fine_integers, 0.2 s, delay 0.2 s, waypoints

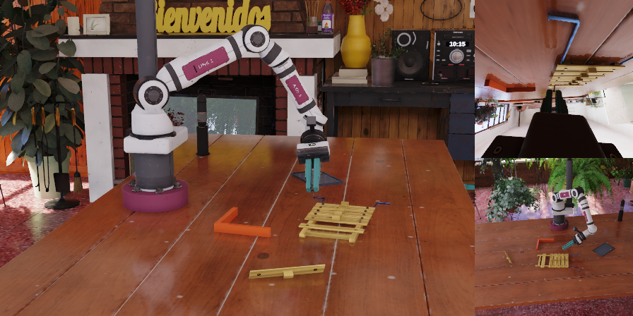R 410 -2 63, 7 -84 -54, 99 -1 14, 6. Camera 556 -1611 514, -20 95 -23, 98 20 -1
40980,-205,6327,16542,15148,-7553,624

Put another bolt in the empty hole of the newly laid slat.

41646,-8180,5436,13059,15653,-8841,536
